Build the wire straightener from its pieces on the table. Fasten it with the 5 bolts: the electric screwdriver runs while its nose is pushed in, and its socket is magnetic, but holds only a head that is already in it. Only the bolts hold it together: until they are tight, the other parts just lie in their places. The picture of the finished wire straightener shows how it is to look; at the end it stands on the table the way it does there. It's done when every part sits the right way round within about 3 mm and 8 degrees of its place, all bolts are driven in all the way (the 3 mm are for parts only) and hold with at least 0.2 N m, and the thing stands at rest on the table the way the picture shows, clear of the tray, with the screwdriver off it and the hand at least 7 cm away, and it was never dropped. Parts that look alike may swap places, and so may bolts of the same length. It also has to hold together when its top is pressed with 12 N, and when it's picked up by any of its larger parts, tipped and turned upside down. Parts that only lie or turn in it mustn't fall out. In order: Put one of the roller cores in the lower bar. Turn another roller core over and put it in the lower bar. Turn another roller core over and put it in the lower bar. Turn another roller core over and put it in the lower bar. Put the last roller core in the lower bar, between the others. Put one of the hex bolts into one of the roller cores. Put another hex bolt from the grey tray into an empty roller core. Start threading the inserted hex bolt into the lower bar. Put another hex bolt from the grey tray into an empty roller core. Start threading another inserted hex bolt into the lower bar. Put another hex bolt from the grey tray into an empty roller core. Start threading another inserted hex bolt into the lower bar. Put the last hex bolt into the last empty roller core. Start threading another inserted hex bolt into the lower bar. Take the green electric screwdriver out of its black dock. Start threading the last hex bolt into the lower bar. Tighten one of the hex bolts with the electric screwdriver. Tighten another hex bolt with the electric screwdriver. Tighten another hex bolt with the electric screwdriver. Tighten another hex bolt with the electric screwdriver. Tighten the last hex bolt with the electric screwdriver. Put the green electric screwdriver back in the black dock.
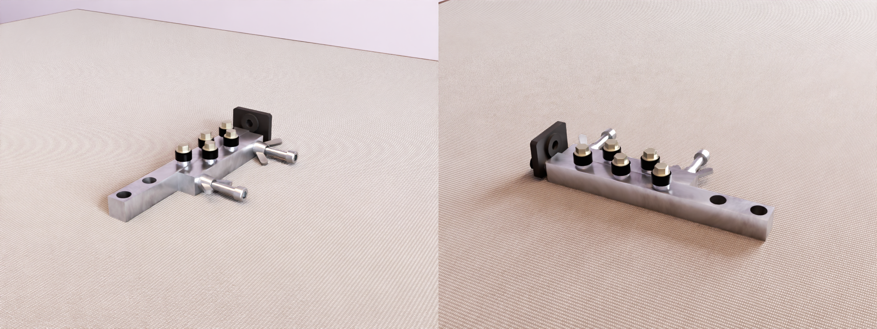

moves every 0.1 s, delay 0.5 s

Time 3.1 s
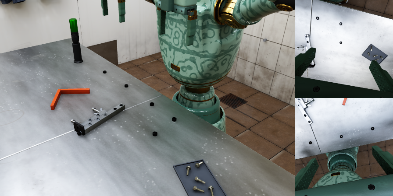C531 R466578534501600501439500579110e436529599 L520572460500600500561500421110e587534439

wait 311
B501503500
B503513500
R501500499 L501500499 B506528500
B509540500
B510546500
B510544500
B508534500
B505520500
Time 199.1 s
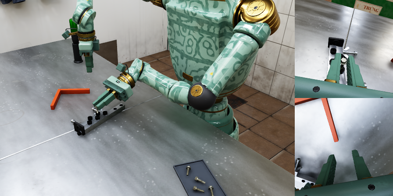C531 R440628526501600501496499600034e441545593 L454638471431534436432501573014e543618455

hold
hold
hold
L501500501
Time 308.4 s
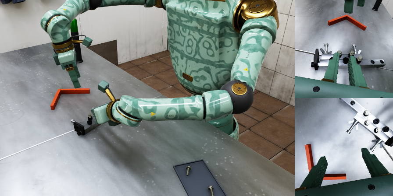C531 R437624488517598507539500408070e444562554 L461632455449551570581500559020e561598423

R506506489497448501492 L546500471477517493505
R507506489497448500500 L546504471477517494500
R507505488497448499496 L545506470477517494505
R507506488497448499500 L545508469477517496500
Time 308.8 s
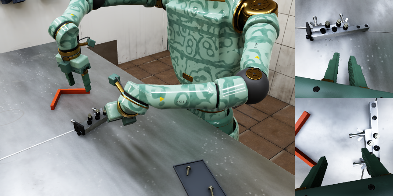C531 R440626482506599513593499463070e448559545 L480631442475576560593500538020e566585416

R507506488497447498492 L546508469477517498500
R507505488498448498500 L545509470477517499500
R507505488498448497492 L542510472477516500505
R507505488499448497500 L539513475480514501500
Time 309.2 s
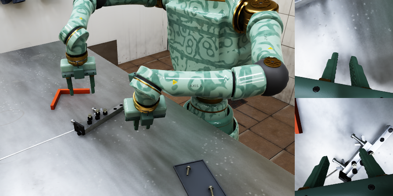C531 R442629477497599510592499539058e450558542 L500633429494594534599501514030e575578412

R507505488499448497496 L533514479484512502500
R507506488500449497500 L524514485488509502500
R506507489500453498496 L514513491493505501500
R504508491500462498500 L506511496497502500500
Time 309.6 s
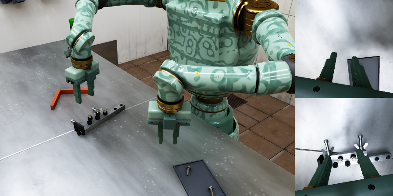C531 R445632472496600503537499593042e451559540 L519637416500600502599500490035e591576410

R503509494500472498500 L502508499
R502508497500484499500
R501505500500493500500
R501502501
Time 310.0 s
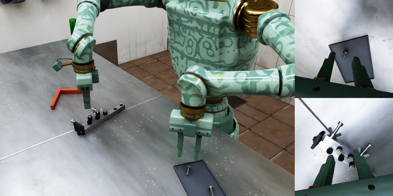C531 R448635466499600501464499593034e453561536 L529643410496599484597500476035e602577411

hold
R500500500500500500500
hold
hold
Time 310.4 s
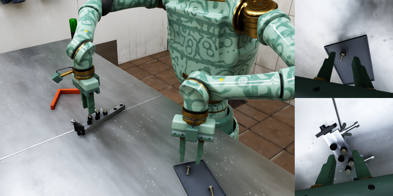C531 R449638464501600501440500580034e455563534 L530645409496598483597500476035e603578411

hold
hold
hold
hold
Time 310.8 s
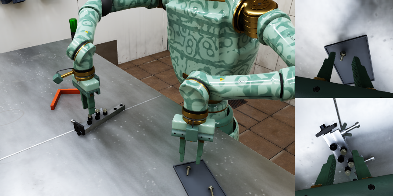C531 R449639464501600501439500580034e455564534 L530645409496599483597500476035e603578411

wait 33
R501500500500500500492 L500501500
R501502500 L500503500
R501504500500500501488 L500506500499500500486
R500507501 L500509500
R501508501 L499511500
R500507501 L499511500
R500504501 L500508500
L501505501
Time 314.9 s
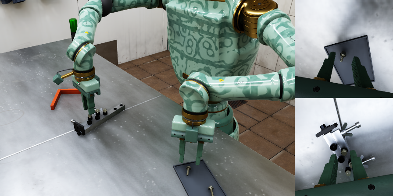C531 R449640464500600501439500580014e455564534 L529647409496598483597499476021e602579412

R500500500
hold
hold
hold
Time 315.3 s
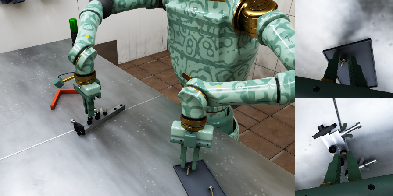C531 R449643465500600501439499580014e455566534 L529651409496598482597499476021e601581412

L500499501500500500488
hold
L500500500
hold
L501500500500500500494
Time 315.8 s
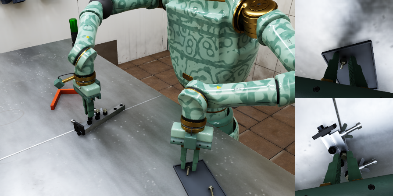C531 R449643464500600501439500580014e456566533 L529652409496598482597499476021e601581412

hold
hold
hold
hold
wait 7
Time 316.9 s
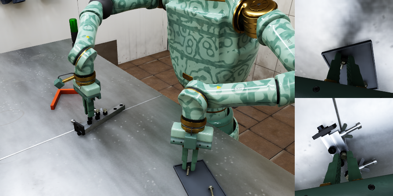C531 R449643465500600501439500580014e456566533 L529652409496598482597499476014e601581412

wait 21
R501499501500500500495
R501500501
R500500500500500499500
R500501500500498499500
R501501500500496500500
R500501500500488500500
R500502500500477500497
R500502500500484500505
R500503500500503500500
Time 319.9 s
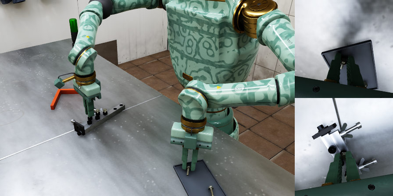C531 R449643465501600501439500579010e456566533 L529652409496598482597499476014e601581412

R500503500500526500500
R500503500500543500500
R500503501500551500500
R500503501500553500500
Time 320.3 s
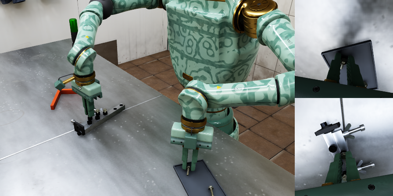C531 R449643465501600501423500564009e456566533 L529652409496598482597499476014e601581412

R500503501500554500500
R500503501500554500500
R500503501500554500500
R500503501500554500500e500508502
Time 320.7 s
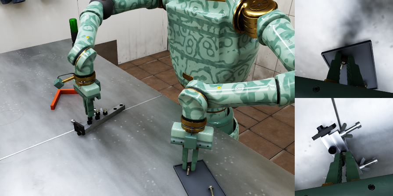C531 R449643464501600501458500591009e456567533 L529652409496598482597499476014e601581412

R500502501500555500500
R500502501500554500500
R500502501500554500500
R500502501500554500500
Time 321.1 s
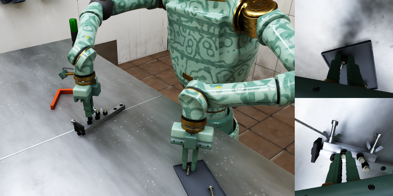C531 R449643464501600500535500594009e455568534 L529652409496598482597499476014e601581412

R501503501500554500500
R501503501500554500500
R501503501500554499500
R501502502500554499500
